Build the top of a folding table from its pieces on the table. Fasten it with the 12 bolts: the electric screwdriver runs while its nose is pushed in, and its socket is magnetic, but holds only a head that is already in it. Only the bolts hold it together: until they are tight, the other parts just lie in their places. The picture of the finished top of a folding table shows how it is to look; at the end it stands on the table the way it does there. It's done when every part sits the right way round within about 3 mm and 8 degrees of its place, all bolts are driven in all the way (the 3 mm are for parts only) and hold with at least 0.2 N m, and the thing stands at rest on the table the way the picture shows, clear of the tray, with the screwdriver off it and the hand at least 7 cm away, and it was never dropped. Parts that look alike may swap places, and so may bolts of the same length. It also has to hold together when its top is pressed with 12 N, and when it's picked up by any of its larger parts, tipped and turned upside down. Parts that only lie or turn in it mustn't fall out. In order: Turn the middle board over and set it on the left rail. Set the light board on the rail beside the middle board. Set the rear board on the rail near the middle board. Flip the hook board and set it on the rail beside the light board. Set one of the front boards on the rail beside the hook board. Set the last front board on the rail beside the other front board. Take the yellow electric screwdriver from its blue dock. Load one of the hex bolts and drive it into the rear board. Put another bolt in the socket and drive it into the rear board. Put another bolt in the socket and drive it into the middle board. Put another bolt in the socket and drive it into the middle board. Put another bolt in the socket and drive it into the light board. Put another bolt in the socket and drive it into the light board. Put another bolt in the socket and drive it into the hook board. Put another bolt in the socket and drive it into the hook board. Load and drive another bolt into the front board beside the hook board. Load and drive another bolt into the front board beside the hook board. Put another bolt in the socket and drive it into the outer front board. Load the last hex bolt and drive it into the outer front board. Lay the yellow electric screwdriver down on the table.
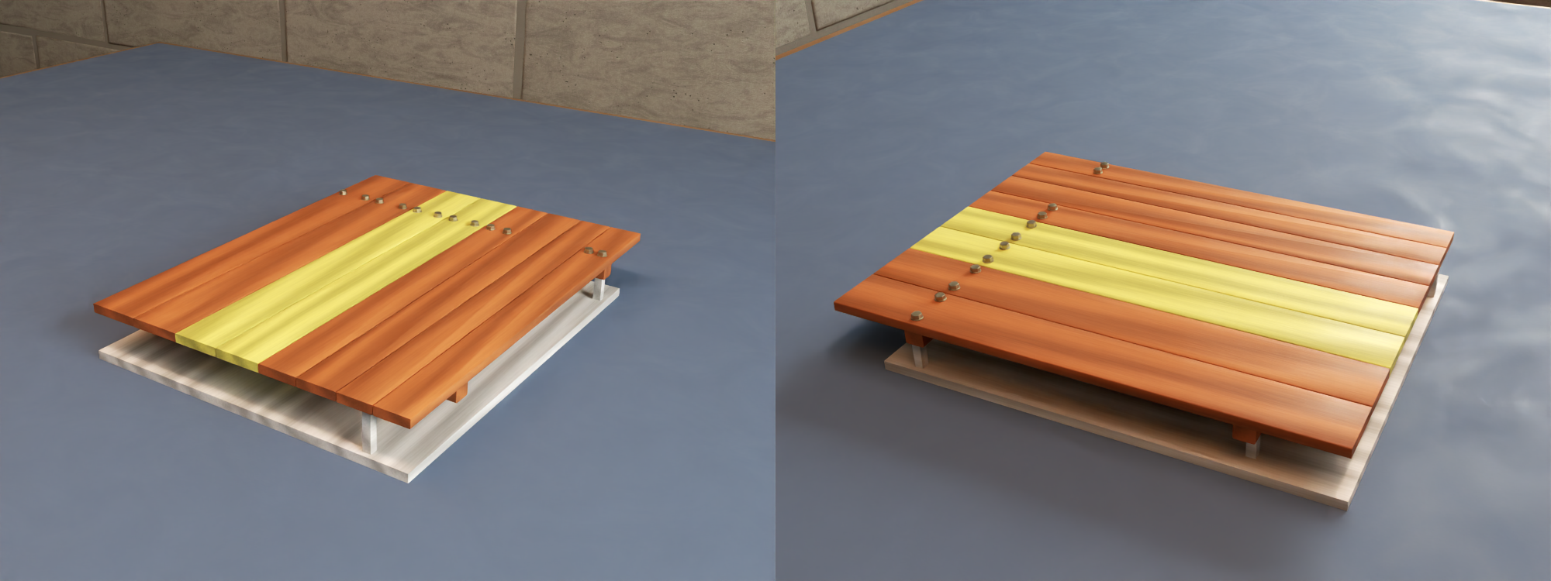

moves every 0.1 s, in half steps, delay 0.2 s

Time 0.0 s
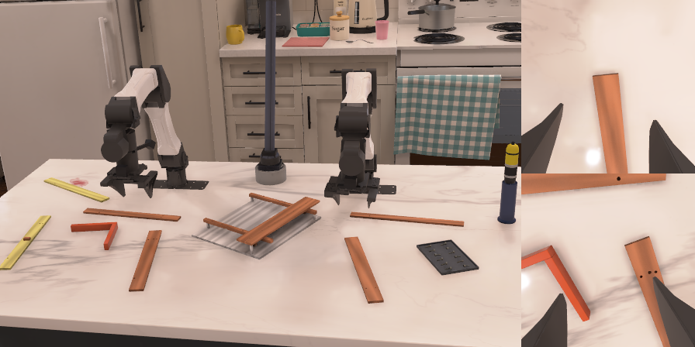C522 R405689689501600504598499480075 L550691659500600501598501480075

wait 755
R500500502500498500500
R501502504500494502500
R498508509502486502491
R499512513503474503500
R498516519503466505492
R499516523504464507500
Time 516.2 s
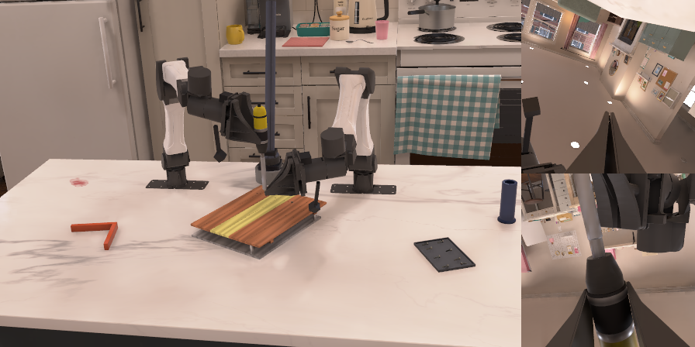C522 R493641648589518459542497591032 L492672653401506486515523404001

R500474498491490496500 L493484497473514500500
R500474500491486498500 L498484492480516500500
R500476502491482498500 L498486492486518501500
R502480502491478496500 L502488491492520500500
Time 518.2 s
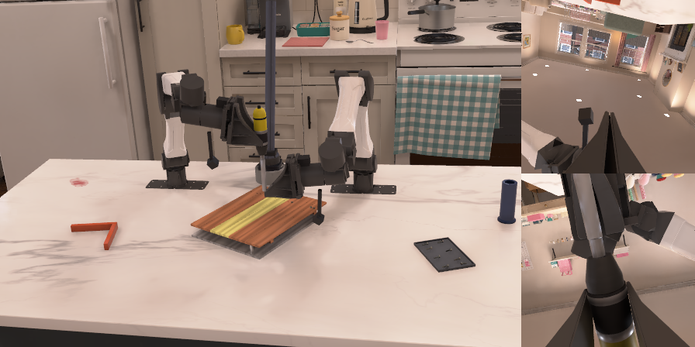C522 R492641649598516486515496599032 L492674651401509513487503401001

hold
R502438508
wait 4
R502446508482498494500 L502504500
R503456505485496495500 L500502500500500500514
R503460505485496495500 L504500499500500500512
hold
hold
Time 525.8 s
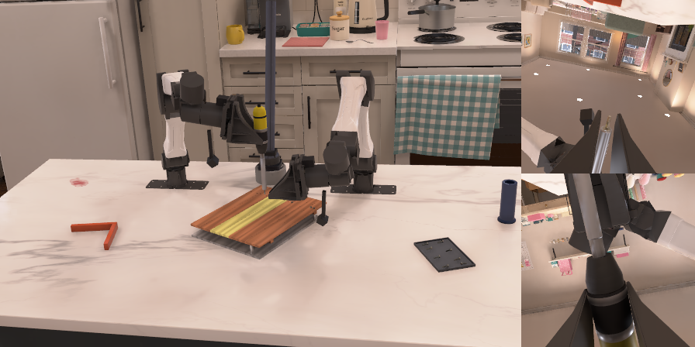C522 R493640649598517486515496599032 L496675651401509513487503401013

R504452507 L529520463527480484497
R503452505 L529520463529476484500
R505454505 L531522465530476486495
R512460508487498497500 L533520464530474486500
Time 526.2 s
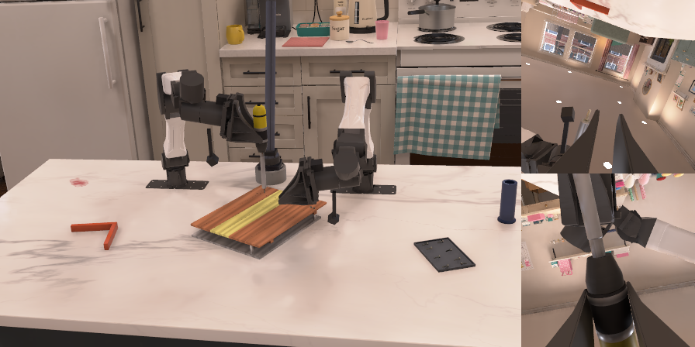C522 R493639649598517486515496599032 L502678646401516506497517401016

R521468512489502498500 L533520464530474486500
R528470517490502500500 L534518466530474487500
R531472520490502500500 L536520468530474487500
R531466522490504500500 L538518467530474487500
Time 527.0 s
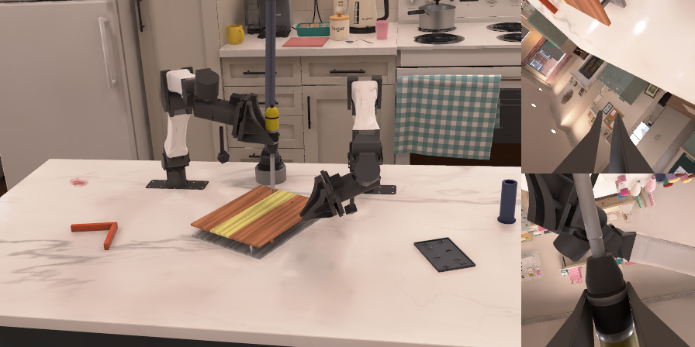C522 R500642653596523482520493598032 L515685633408536483534550420011

R528462525487504497500 L539522473529472490500
R527462523487504497500 L540520475529470490500
R525462521487504497500 L540520477529470492500
R525462521487506497500 L542518479529470492500
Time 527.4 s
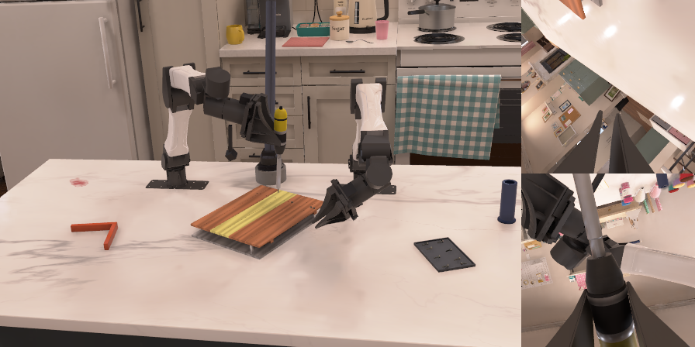C522 R505644657594527479524491597032 L523688628415546474551561439011

R525462521487506497500 L544520478527470492500
R527462523487506495500 L544518478527470492500
R525460521487504495500 L545518480527468492500
R523460522487504495500 L545518482527468492500
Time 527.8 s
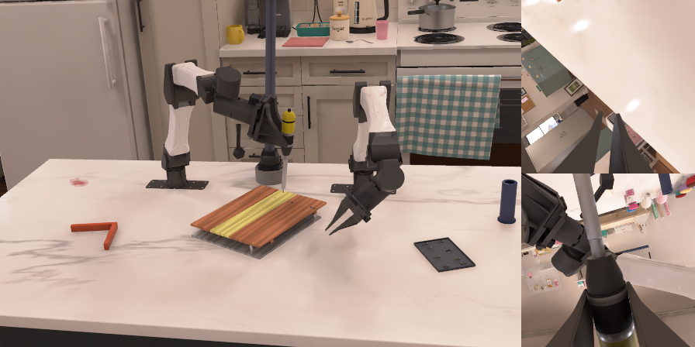C522 R508647660592531475529490595032 L530691625423555468563566460011

R521458522485506495500 L544518487527468492500
R520458524487506495500 L546518486527468492500
R521458524487506495500 L547518488527468492500
R521458520486506493500 L548518486525466495500
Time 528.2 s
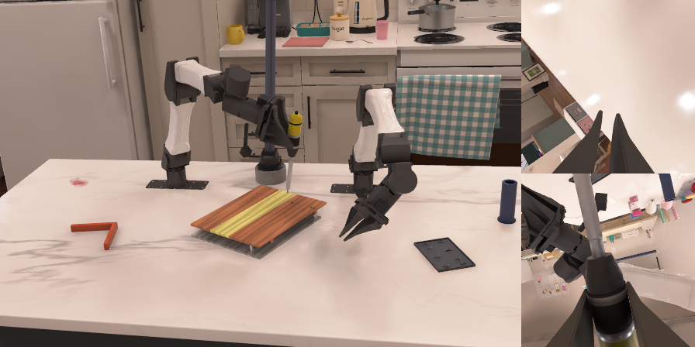C522 R512650665589535471534490593032 L539694621434565463573568489011

R521460520486506493500 L548520488525466495500
R519458521486506493500 L548520488523466493500
R519458523484506493500 L548520488523466493500
R519458523484506491500 L549518490523466493500
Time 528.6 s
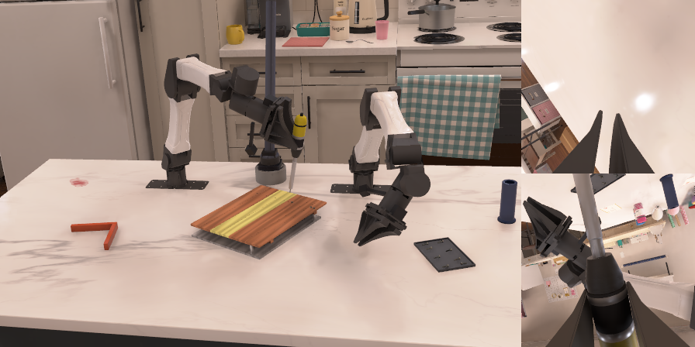C522 R515653671586539468539490591032 L548697618446574461575564517011

R517458523486506491500 L549520492523466493500
R515456521486506491500 L550520495523466493500
R514456519486506491500 L551518497521464493500
R514458519486506491500 L553516499521464493500
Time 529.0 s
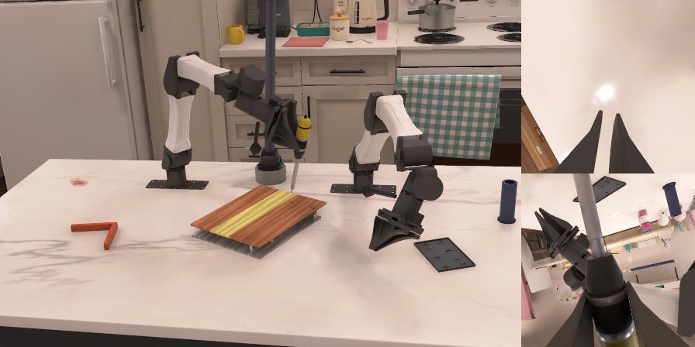C522 R517657676583542464544491589032 L558701616458582462571556543011

R514460517485506489500 L553518501521464493500
R514462517485508489500 L553518501521464493500
R512462518485508489500 L554516503519464494500
R512460518485506489500 L556514502519464492500
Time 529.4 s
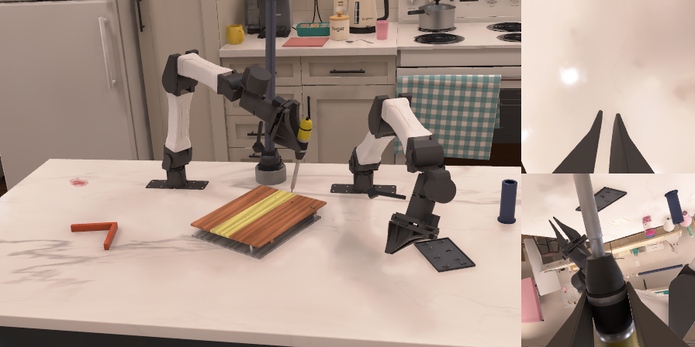C522 R518660682580545460548492587032 L568703615471589465560545566011

R510458518485506489500 L556514504519464492500
R508458519485508489500 L559516506519464492500
R508460521485508489500 L559516508519464492500
R508462519485508489500 L557516510517464492500
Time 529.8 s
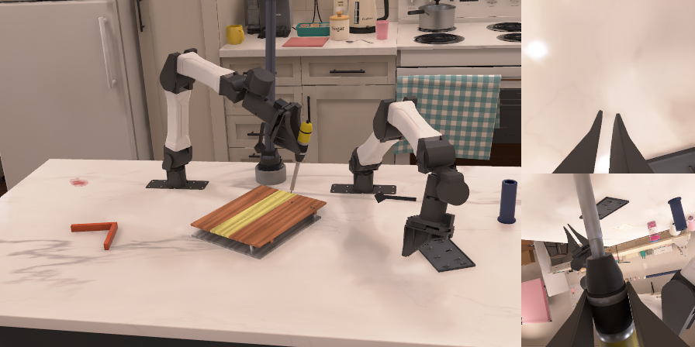C522 R518663687577548457552493585032 L578706616484594470543534583011

R510462516485508489500 L556514515516462490500
R511462514485506487500 L557512517516462490500
R512462510485506487500 L559512516516462488500
R513462503 L559512516516464488500
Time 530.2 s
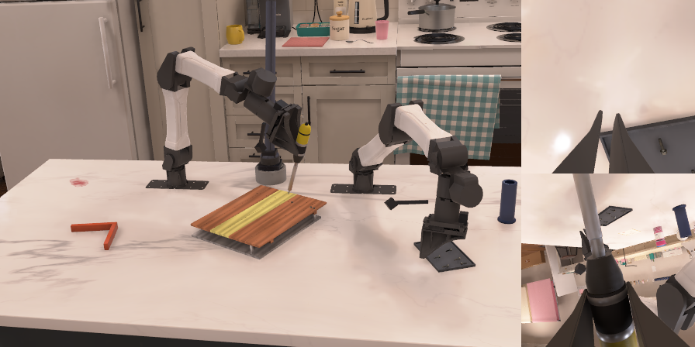C522 R517667693572550452557496582032 L589708618495598478523522595011

R516460497 L559512520516464488500
R517460492 L558512522514464489500
R518458490 L556512523514464489500
R518456490 L545510519510472492500
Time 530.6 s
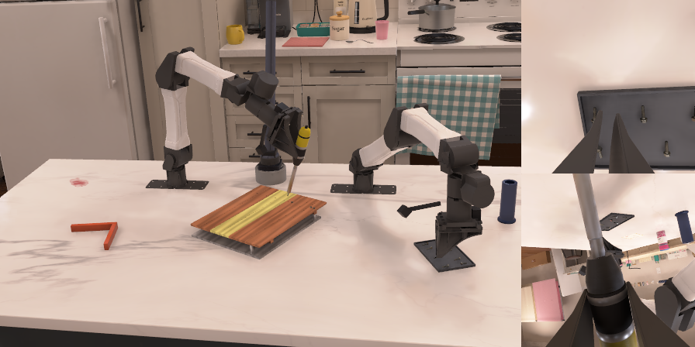C522 R517670696571550450559497581032 L601710621508599489500512599011

R516452490 L534508513507480494500
L518506508505488497500
R514450489
L505506503
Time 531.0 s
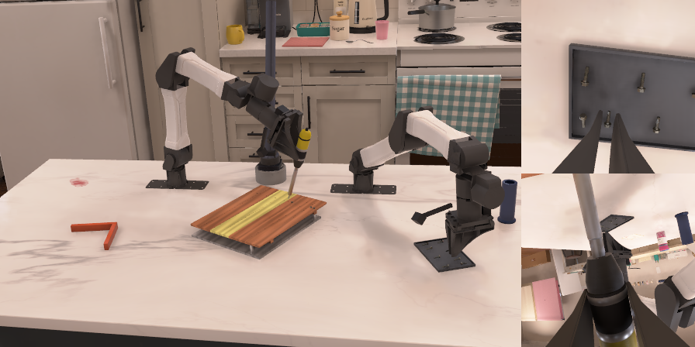C522 R517672697571550450559497581032 L610711624515599497481506598011

hold
hold
hold
hold
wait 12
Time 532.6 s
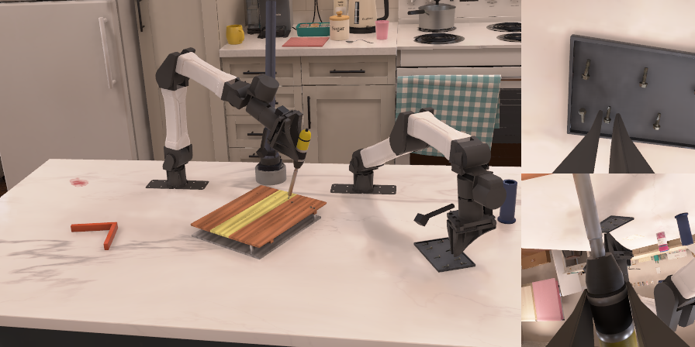C522 R517673697571550450559497581032 L611711624516599498479506598011

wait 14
R516450486 L503506503
R515456483 L503510503502496500500
R515460483488500484500 L504514501500492498500
R515462483 L505518503500490500500
R515464483 L504512501498492500500
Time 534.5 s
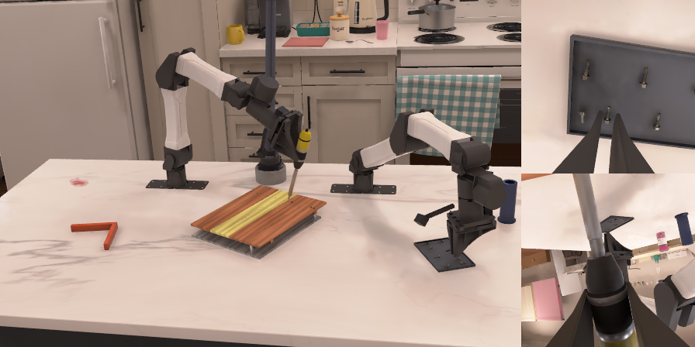C522 R517673696571550450559497581032 L611712624516599498478505597011

R513466483489500488500 L503500497
R514466487
R515464493491500488500
R516466497
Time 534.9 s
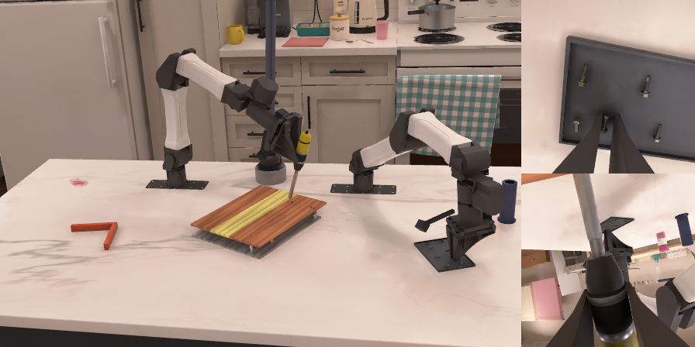C522 R517674696571550450559497581032 L611715625515599499474505596011

R511464496
R507464494 L505498497
R504462491
R504462491
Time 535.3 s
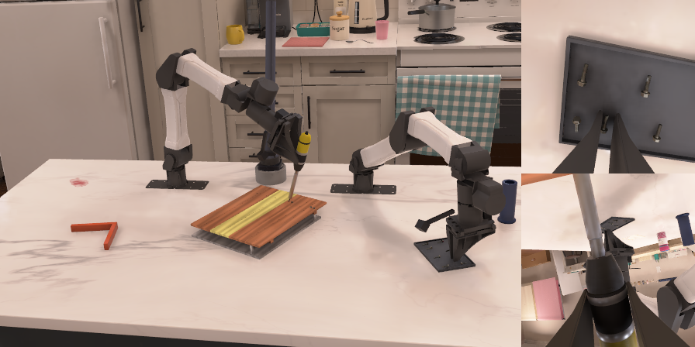C522 R517674696571549450559497581032 L611715625515599499474505596011

hold
R507462494
hold
hold
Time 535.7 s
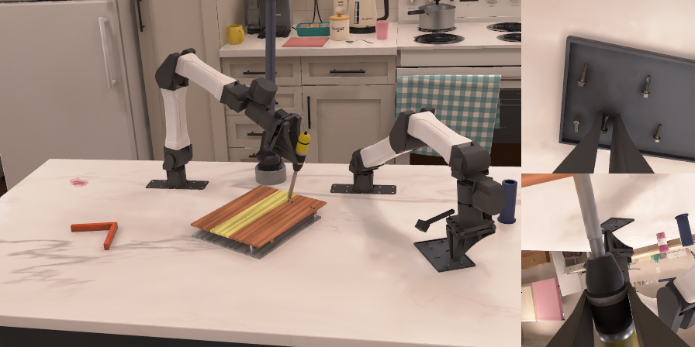C522 R516675696571550450559496581032 L611715625515599499474505596011

hold
hold
hold
hold
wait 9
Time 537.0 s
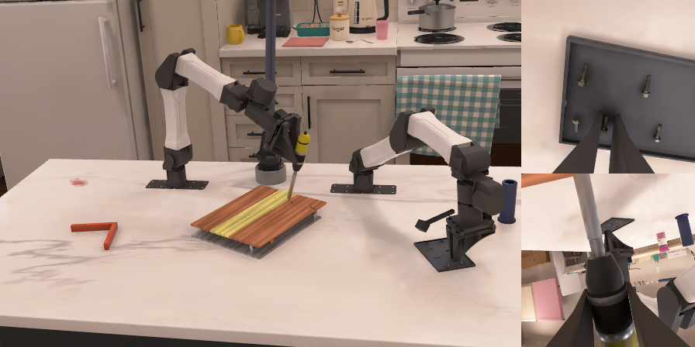C522 R516675696571550450559496581032 L611715625515599499474505596011

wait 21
R511462494490500490500 L503498497498498498489
R518466496
R520468498492500491500
R516468497
R513468493
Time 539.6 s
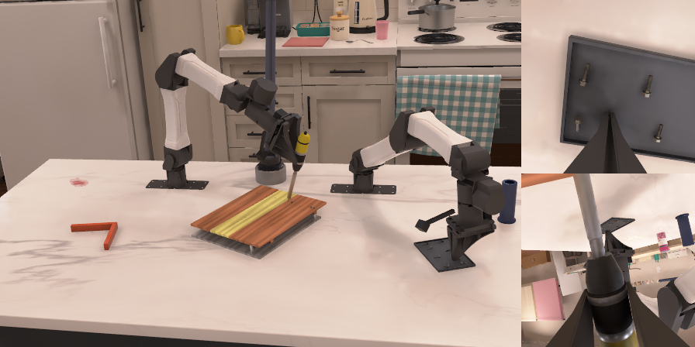C522 R516675696571550450559497581032 L611715624516599498474506596002

R508470488
R505468493489498486500
R498462500483498477500
R491454508477500470500
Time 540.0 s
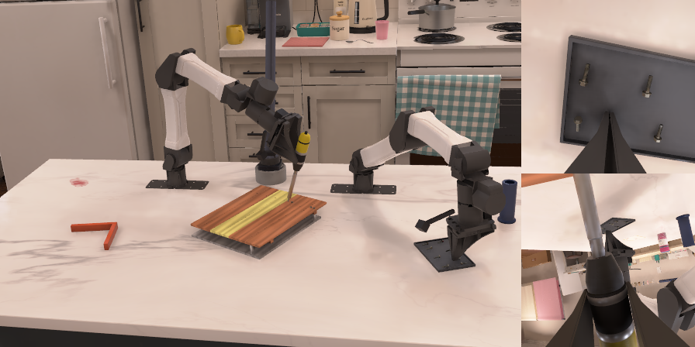C522 R516675696571550450559497581032 L611715624516599499474505596001

R486458511475500469500
R482458512474500467500
R481460516474500465500
R483458514474500467500
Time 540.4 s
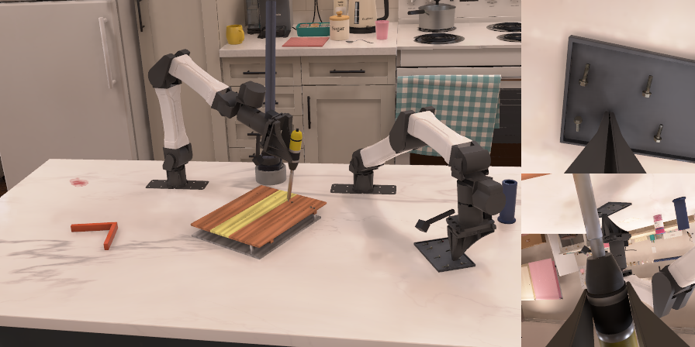C522 R512675699576536446559497581032 L611715624516599499474505596001

R490460508480500476500
R498462500486500483500
hold
R503462497
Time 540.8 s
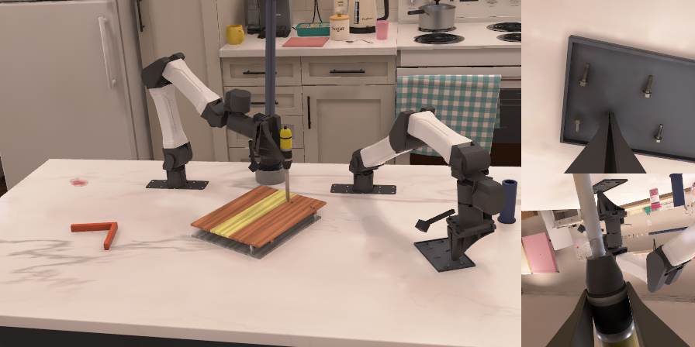C522 R509675702579522443559498581032 L611715624516599499474505596001

hold
hold
hold
hold
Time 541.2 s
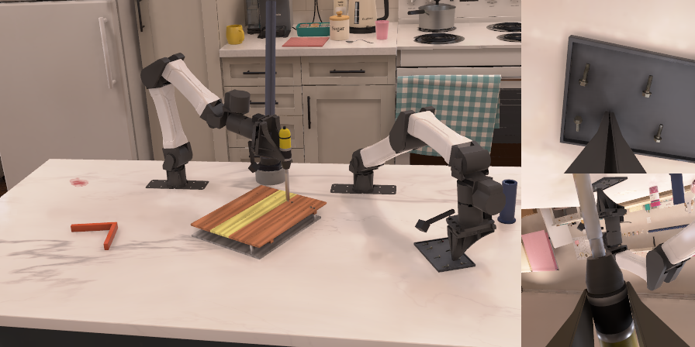C522 R508675702579521443559498581032 L611715624516599499474505596001

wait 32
L503496497
R505464497 L500490498
R502480498497500495500 L494480493496502501500
R492508502503500503500 L484474483492510502500
R486540511511498512500 L471472469486518503500
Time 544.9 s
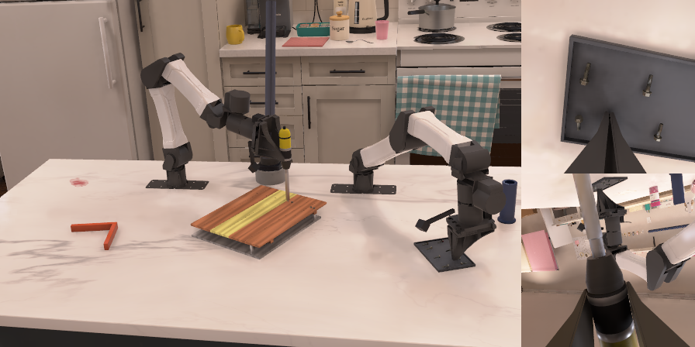C522 R508675702580521443559498581032 L610714624516599498474506596001

R474574522519500523500 L454474459480524504500
R462606533527500531500 L446476450475528505500
R450636541537500541500 L442476449472530504500
R438666554545500550500 L441476453472532504500
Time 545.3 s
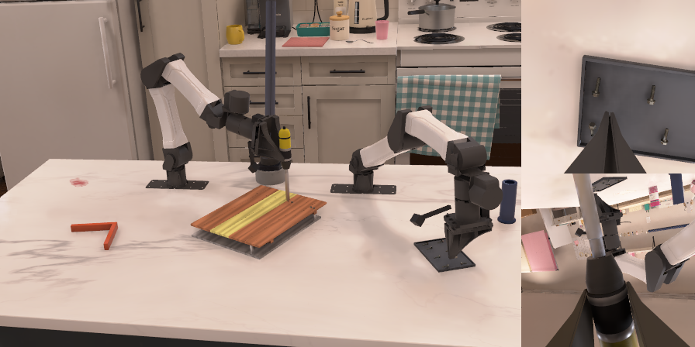C522 R508675702580522444558498581032 L607711621513599492481510598001

R424692567551500559500 L442476459474530503500
R418704575556500564500 L441478463474530503500
R415706573 L440478466474532501500
R417706573 L438476468474532501500
